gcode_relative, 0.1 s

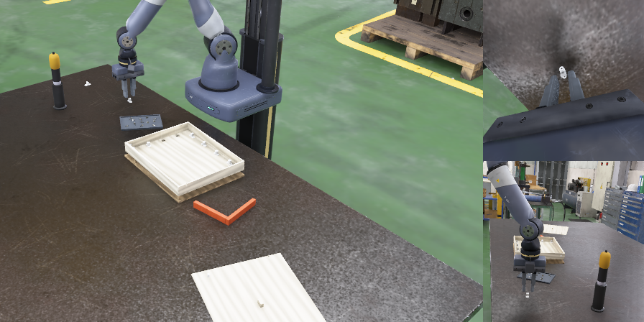R 371 -169 35, 0 0 -100, 99 -15 0, 20. Base. Camera 1515 1593 1062, -60 -59 -54, -73 68 5

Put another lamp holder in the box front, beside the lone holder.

G91 G1 X-0.5 Y-0.2 Z-3.1 A0.0 B0.0 C0.0 S15.5
